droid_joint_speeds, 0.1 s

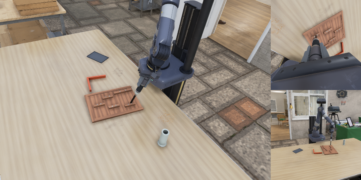R joints -47 19 112 -25 48 -6, 337 199 952, 26 -18 -95, 90 -31 30, 30. Torso joints 500. Base. Camera 844 817 1641, -44 -59 -68, -84 54 8

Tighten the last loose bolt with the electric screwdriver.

[0.66, 0.01, -0.24, 0.90, 0.13, -1.26, 0.99, 0.000, 0.000, 0.000, 0.00]
